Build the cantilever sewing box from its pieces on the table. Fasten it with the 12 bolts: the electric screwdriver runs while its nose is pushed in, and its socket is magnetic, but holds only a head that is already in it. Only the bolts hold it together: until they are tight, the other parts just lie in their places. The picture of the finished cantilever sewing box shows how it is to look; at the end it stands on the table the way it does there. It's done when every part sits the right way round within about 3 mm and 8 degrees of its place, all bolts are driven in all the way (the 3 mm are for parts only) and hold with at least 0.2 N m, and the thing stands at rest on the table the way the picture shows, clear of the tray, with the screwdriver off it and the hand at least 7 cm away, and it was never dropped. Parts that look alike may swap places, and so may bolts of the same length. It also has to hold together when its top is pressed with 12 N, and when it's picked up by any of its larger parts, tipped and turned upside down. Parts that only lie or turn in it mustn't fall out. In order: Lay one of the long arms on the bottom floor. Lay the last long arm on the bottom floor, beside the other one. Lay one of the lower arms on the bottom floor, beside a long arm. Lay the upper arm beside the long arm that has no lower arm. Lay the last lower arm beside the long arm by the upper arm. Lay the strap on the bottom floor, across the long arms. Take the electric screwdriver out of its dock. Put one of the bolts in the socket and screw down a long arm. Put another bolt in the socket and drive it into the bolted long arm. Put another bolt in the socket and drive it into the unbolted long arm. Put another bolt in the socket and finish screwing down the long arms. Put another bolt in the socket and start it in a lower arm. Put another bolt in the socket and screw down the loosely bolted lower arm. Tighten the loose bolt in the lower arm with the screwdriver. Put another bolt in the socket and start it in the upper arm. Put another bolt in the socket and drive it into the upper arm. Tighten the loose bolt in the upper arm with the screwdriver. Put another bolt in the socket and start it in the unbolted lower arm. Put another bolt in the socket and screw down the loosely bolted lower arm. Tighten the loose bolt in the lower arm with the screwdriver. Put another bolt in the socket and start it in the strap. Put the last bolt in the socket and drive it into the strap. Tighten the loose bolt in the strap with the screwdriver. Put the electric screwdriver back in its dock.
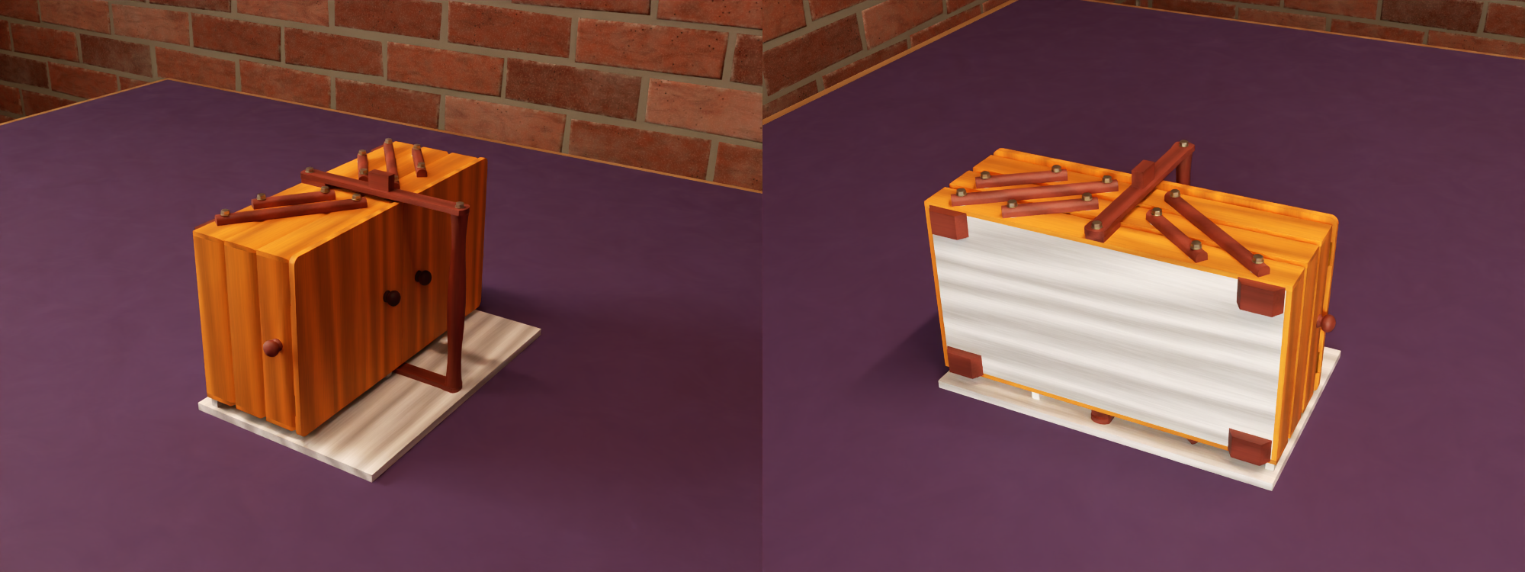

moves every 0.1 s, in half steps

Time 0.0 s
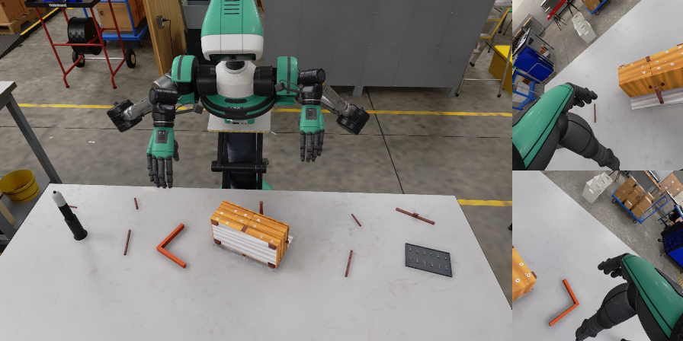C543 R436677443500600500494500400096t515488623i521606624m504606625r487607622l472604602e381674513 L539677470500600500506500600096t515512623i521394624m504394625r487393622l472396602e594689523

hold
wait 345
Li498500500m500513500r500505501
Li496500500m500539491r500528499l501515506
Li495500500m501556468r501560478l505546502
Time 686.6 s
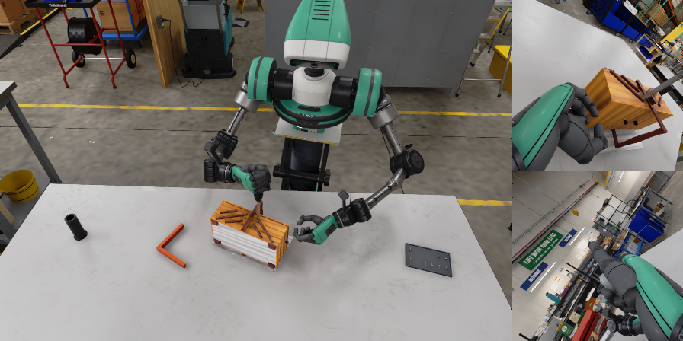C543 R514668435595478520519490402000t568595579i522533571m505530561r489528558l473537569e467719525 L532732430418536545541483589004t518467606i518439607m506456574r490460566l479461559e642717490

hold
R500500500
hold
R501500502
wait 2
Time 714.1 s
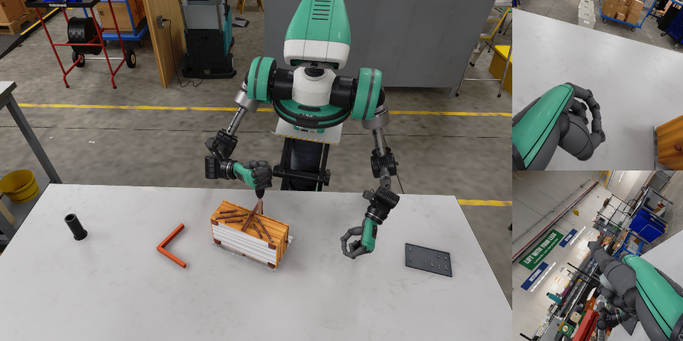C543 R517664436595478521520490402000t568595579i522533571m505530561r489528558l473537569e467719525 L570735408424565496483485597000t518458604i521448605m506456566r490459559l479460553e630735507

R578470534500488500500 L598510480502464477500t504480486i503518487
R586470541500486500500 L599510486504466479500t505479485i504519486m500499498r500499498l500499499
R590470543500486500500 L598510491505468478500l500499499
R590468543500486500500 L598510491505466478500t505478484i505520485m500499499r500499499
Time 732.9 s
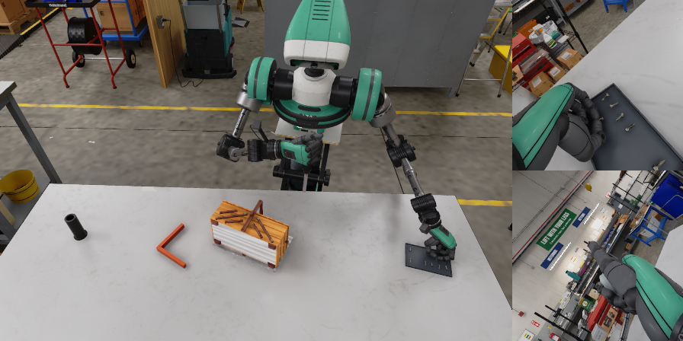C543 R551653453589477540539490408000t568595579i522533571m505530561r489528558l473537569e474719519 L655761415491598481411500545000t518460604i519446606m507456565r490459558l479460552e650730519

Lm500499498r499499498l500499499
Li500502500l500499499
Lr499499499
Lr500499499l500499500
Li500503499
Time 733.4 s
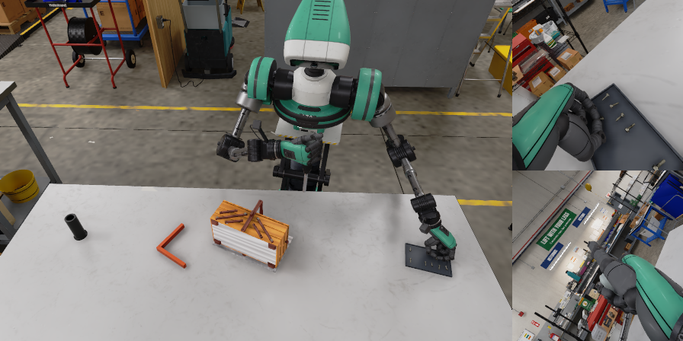C543 R551653453589477540539490408000t568595579i522533571m505530561r489528558l473537569e474719519 L655761415491598481411500545000t518460605i519446606m507455563r490457556l478458551e650730519

Lt500497499
hold
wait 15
Ri500502494 L498492501t501496498i501504498
Ri500502495m500502497r500501497l499501497 L498480501500502500500
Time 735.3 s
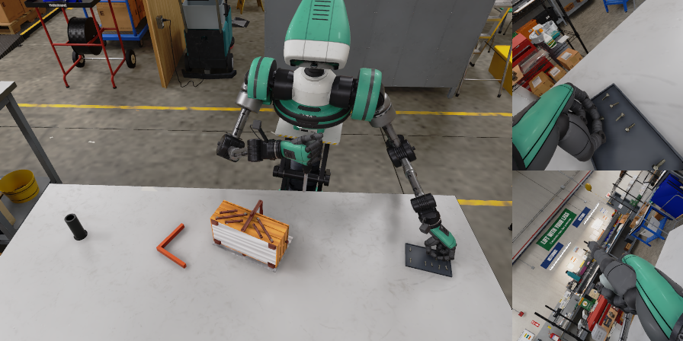C543 R551653453589477540539490408000t568595579i522533571m505530561r489528558l473537569e474719519 L655761415491598482411500545000t518459605i519446606m507455563r490457556l478458551e650730519

L485464495495506503500t500496498
L465456489491514508500e505494497
Ri500501495 L440458478487522513500
Rr500501497 L422462473483528518500
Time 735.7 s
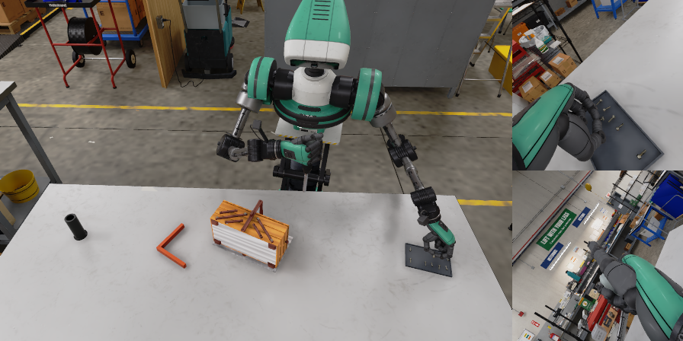C543 R551653453589477540539490408000t568595579i522533571m505530561r489528558l472537569e474719519 L648753412484596477415499553000t518459605i519446607m507455563r490457556l478458551e650729518

L411468470480532522500
L410468469479532520500
Ri500501496r500501498 L409466467479532520500
L410466469480532522500
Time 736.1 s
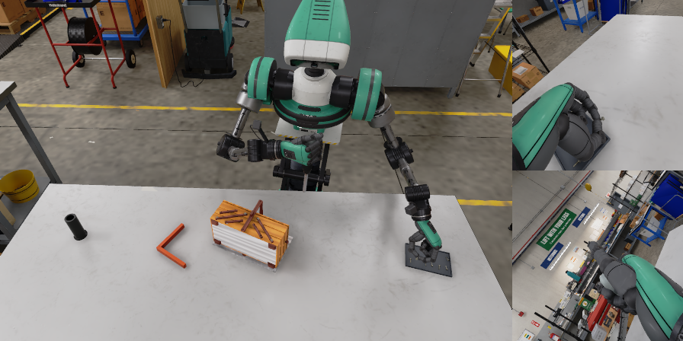C543 R551653453589477540539490408000t568595579i522533572m505530561r489528558l472537569e474719519 L631747406468590471428497569000t518459605i519446607m507455563r490457556l478458551e647731517

Rl500501497 L409468474480532522500e488504491
L409470478480534524500
L407472487481534526500i500505498
L406474497485536528500
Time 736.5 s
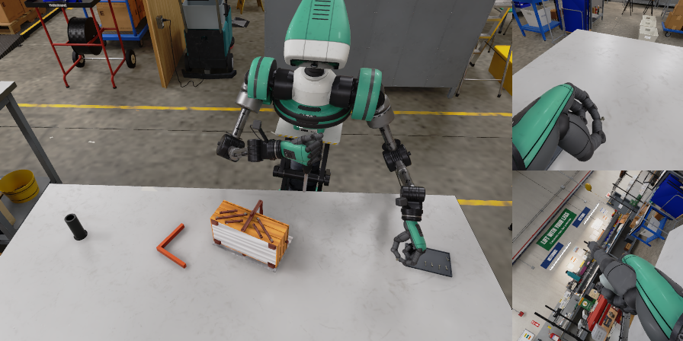C543 R552653453589477540539490408000t568595579i521533572m505530561r489528559l472537569e474719520 L609740400444577470449497586000t518459605i519446607m507455563r490457556l478458551e644732515

L405476507487536529500
L406478516488536531500t501495498
L406480523491536531500i501504497
L407482529492536533500
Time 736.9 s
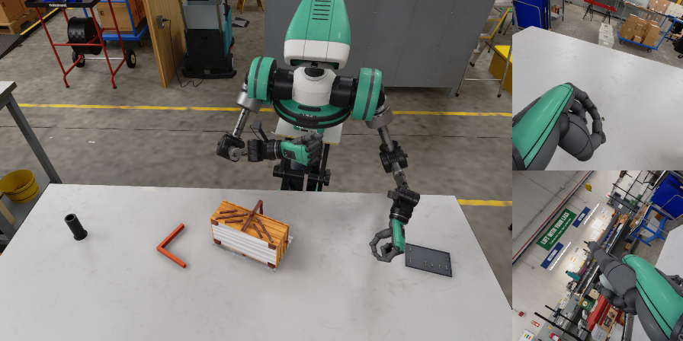C543 R551653453589477540539490408000t568595579i521533572m505530561r489528559l472537569e474719520 L589734403423561481473497596000t518459605i519447607m507455563r490457556l478458551e640733514

L408484533495538534500
L408486538495538534500
L413484542499540536500
L417486549501542537500
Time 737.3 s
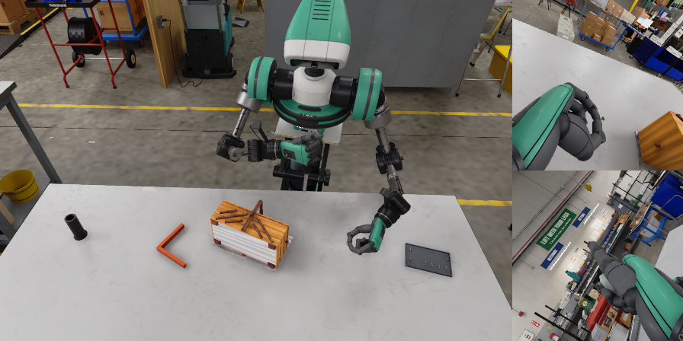C543 R551653453589477540539490408000t568595579i521533572m505530561r489528559l472537569e474719520 L569730412409541502501497600000t518459605i519446607m507455563r490457556l478458551e636735513

R500506500 L424484556505544539500
R500514500498502501500 L430484566509546541500
R500524500 L437484574515548543500
R499530503498504501500 L442484578516550542500
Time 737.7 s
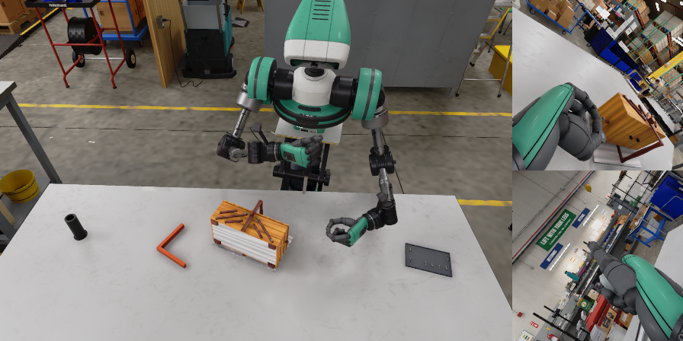C543 R551656453589478539538490408000t568595579i521533572m505530561r489528559l472537569e474720521 L554726426407513534534496594000t518459605i519446607m507455563r490457556l478458551e628737512

R498530501 L445484579516550542500
R500522500 L448486576516548537500
R500512500 L453488564512536528500e469506500
L458488550508522516500e490502504
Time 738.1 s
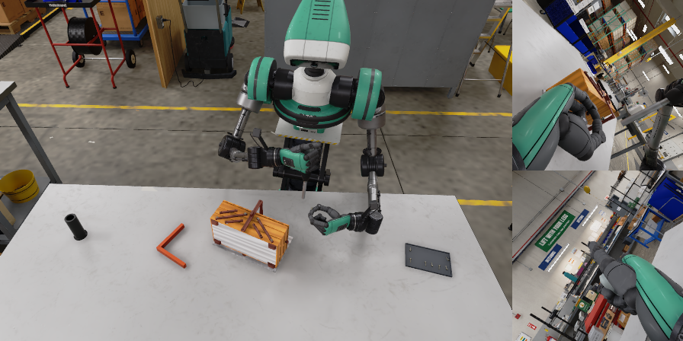C543 R551662453590477538537490407000t568595579i521533572m505530561r489528559l472537569e475723524 L544722442422485561562499579000t518459605i519446607m507455563r490457556l478458551e620739512

R501498502 L466490537
L474492526
L483498515
hold
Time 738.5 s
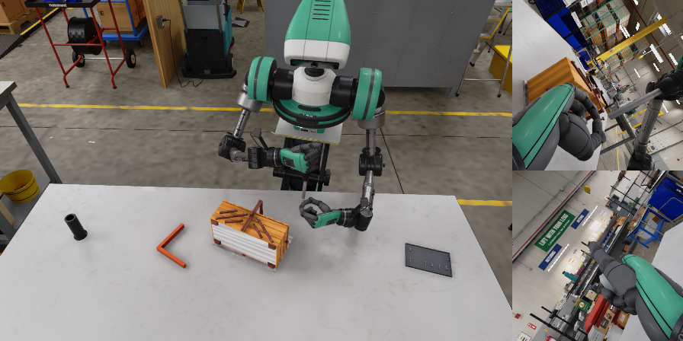C543 R551662453590478538537490407000t568595579i521533572m505530561r489528559l472537569e475723524 L538720447425482564565500576000t518459605i519446607m507455563r490457556l478458551e619739514

hold
hold
hold
hold
L500498500
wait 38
L499496503501504502500
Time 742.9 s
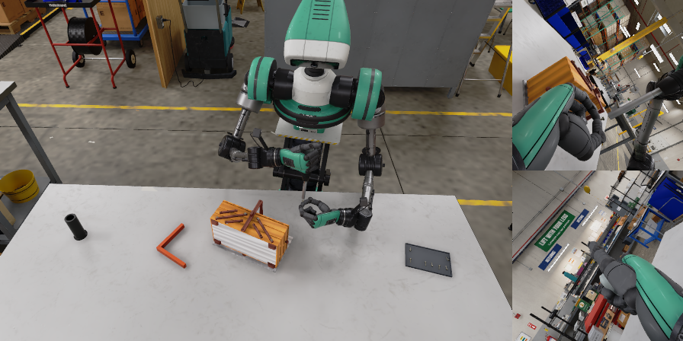C543 R551662453590478538537490407000t568595579i521533572m505530561r489528559l472537569e475723524 L538720447425482564565500576000t518459605i519446607m507455563r490457556l478458551e619740514

L499492503500510504500
L501492502500510504500
L501494502
L501496502501502502500
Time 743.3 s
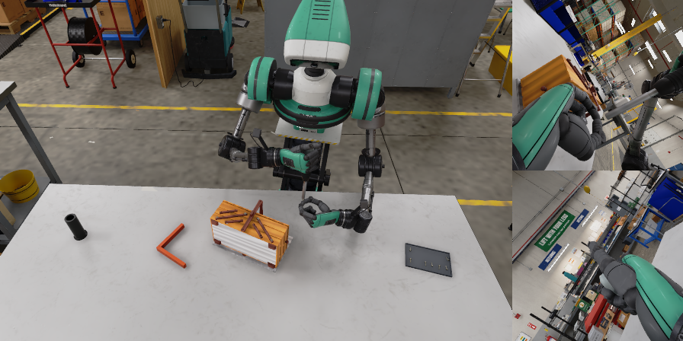C543 R551662453590478538537490407000t568595579i521533572m505530561r489528559l472537569e475723524 L538719448429480568569501572000t518459605i519446607m507455563r490457556l478458551e618739512

hold
hold
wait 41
L498494501
L498492501498500501500
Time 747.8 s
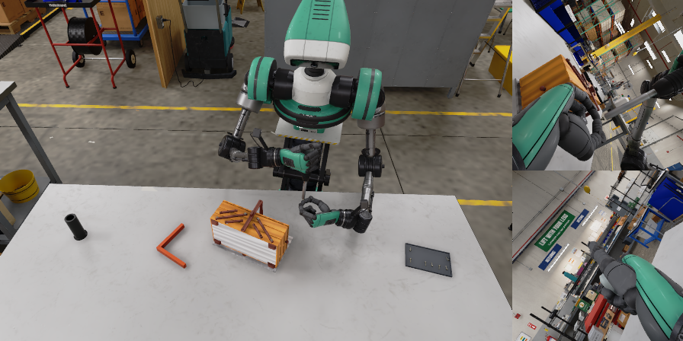C543 R551662453590478538537490407000t568595579i521533572m505530561r489528559l472537569e475723524 L538718448430480568569501572000t518459605i519446607m507455563r490457556l478458551e618739512

hold
hold
L500498500
hold
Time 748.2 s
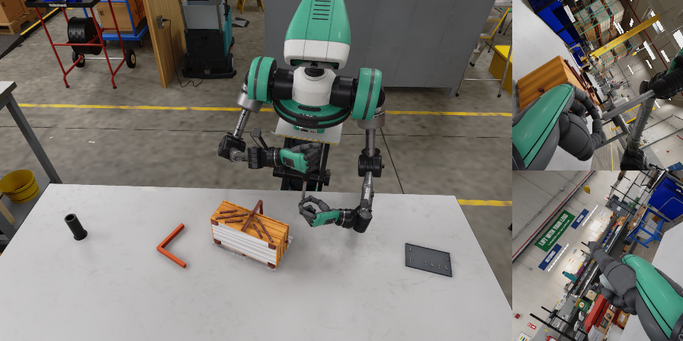C543 R551662453590478538537490407000t568595579i521533572m505530561r489528559l472537569e475723524 L538718448430480568569502572000t518459605i519446607m507455563r490457556l478458551e618739511

L501498502
hold
hold
L500502500
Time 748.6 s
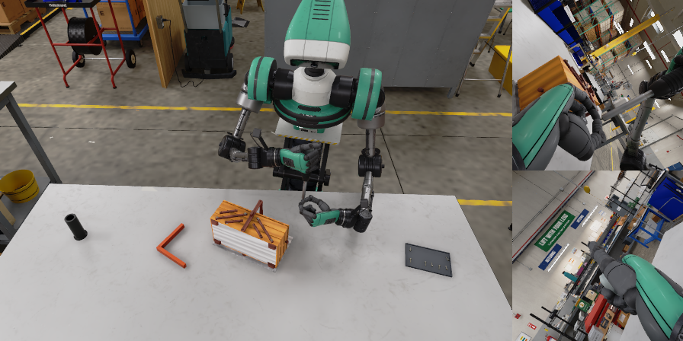C543 R551662453590477538537490407000t568595579i521533572m505530561r489528559l472537569e475723524 L538718448430480568569502572000t518459605i519446607m507455563r490457556l478458551e618739511

L500504500
L500504500t500496497
hold
hold
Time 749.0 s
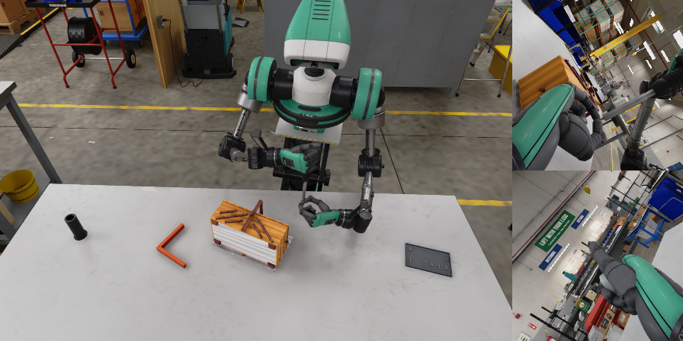C543 R551662453590477538537490407000t568595579i521533572m505530561r489528559l472537569e475723524 L538718448430480568569502572000t518459605i519446607m507455563r490457556l478458551e618739511

hold
hold
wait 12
Lt499495498
hold
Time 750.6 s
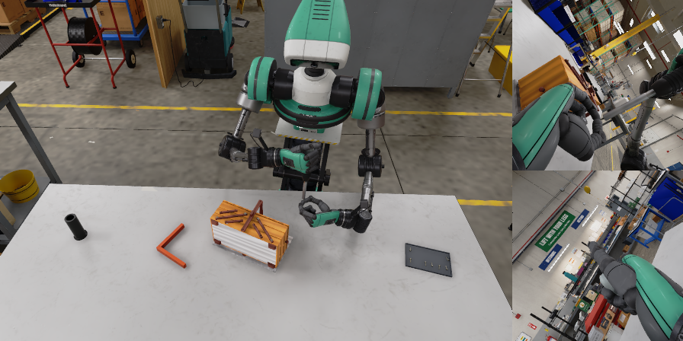C543 R551662453590477538537490408000t568595579i521533572m505530561r489528559l472537569e475723524 L538718448430480568569502572000t518459605i519446607m507455563r490457556l478458551e618739511

hold
hold
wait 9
Lt501496497
hold
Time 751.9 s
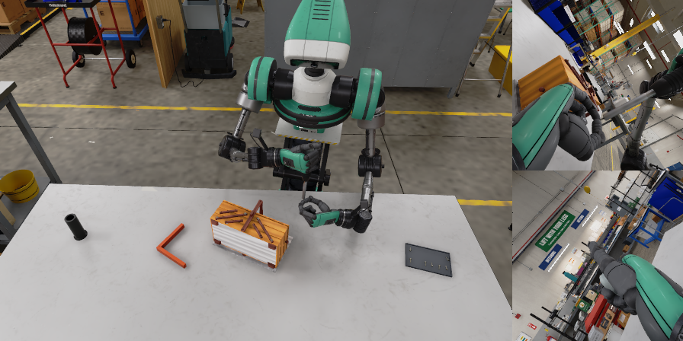C543 R551662453590477538537490407000t568595579i521533572m505530561r489528559l472537569e475723524 L538718448430480568569502572000t517459605i519446607m507455563r490457556l478458551e618739511

hold
hold
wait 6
R500498500501502502500
hold
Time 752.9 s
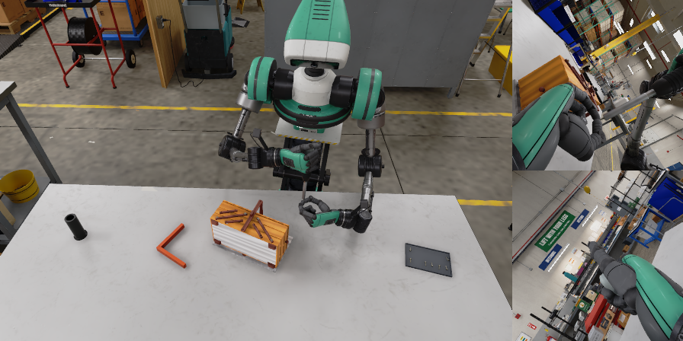C543 R551661453590477538536490407000t568595579i521533572m505530561r489528559l472537569e475723524 L538718448430480568569502572000t518459605i519446607m507455563r490457556l478458551e618739511

Ri500502500m500502501r500502501l500501499 L500500500t500498499i500502499
Ri500502499m500502500 Lt499500500i500501500
R501498502i500501498r500502500 Lt500501500i500499500
Ri500501496m500502498r500502499 Lt500502500i500498500
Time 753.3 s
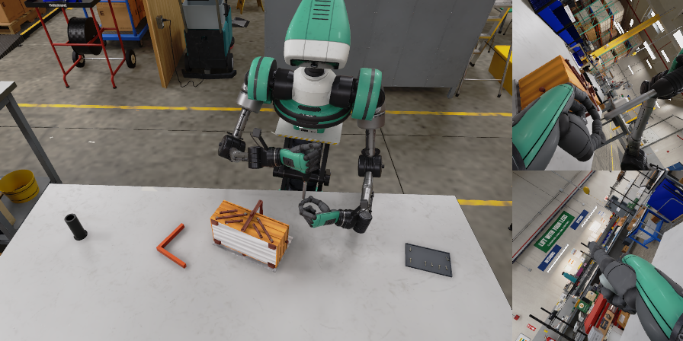C543 R551661453590477537536490407000t568595579i521534574m505530563r489529561l472538570e475723524 L538718448430480568569502572000t517460605i519446607m507455563r490457556l478458551e618739511

Lt501503500i500497500
Ri501501490m500503494r500501492l500499494 Lt500503500i499496500
Lt500504500i499495500m500501504r500501504l501502502
Rl500500495 Lt500504501i499496501m500502507l500501503
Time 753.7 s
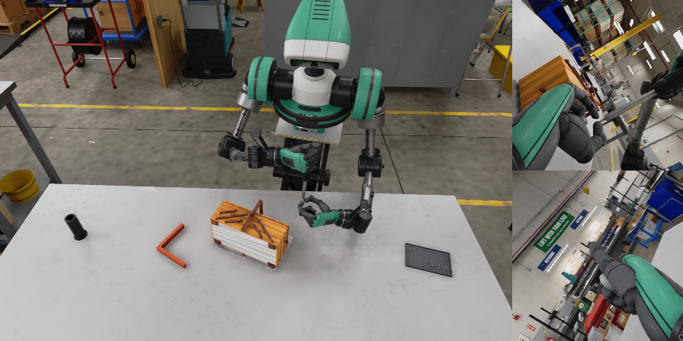C543 R551661453590477537536490407000t568595579i522533571m505530561r489528558l473537569e475723524 L538718448430480568569502572000t518464605i518442607m507456564r490458557l478459551e618739511

Lm500501509r500502507l501502506
Lt500502501l500501504
R500492500 L505502497m500499504r500500503l500500502
R500482500 L513504490r500500502l500500502
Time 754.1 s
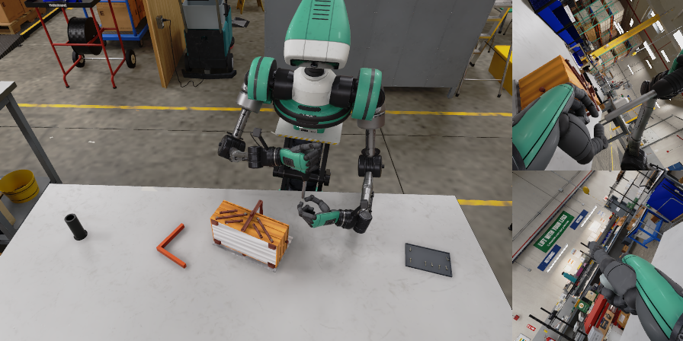C543 R551661453590477537536490407000t568595579i522533571m505530561r489528558l473536569e475723524 L538719448430480568569502572004t518467606i518439608m507457572r490459563l478460557e618739511

R488478500 L517504485497494495500m500500502r500500502
R471480499 L510500486491486485500r500500502
R446488496e474490504 L498496492483480473500l500500501
R421494494 L484494501478474464500r500500501
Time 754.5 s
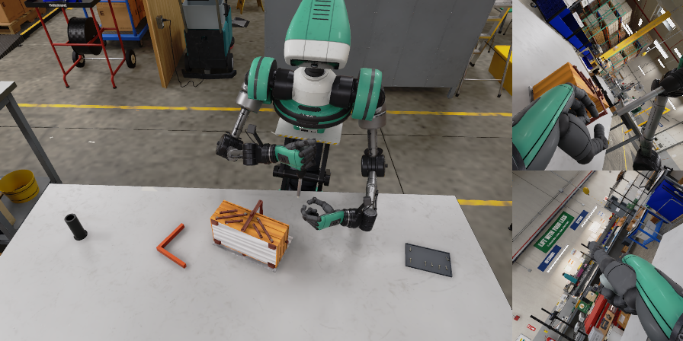C543 R546658452590477537536491407000t568595579i522533571m505530561r489528558l473537569e472721523 L540719445423492563563500578004t518467607i518439608m507457574r490459565l478460558e622738511

R407502494 L477492505474470462500
R403504494498498501500 L474490507474468462500l501501501
R404504493 L475490509474468462500
R403502492 L476490507474468462500
